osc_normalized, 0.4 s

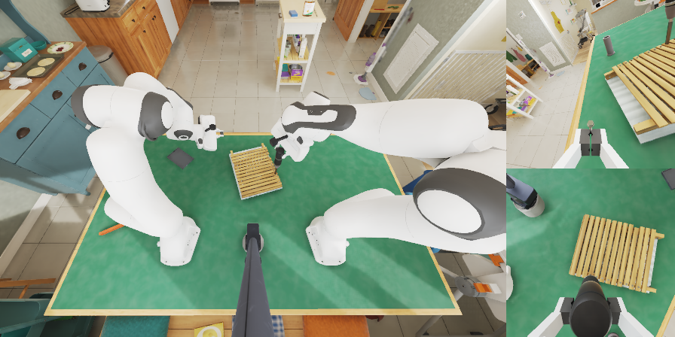R 364 -128 1019, -23 41 -88, 87 50 0, 36. L 575 184 906, 24 -92 -32, -91 -9 -40, 2. Head 0 60. Camera -93 0 1656, 50 0 -87, 0 -100 0

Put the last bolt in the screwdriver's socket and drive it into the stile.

[0.000, 0.000, 0.000, 0.000, 0.000, 0.000, 0.34, 0.058, -0.163, 0.055, -0.339, 0.451, 0.140, 1.00, 0.000, 0.000]
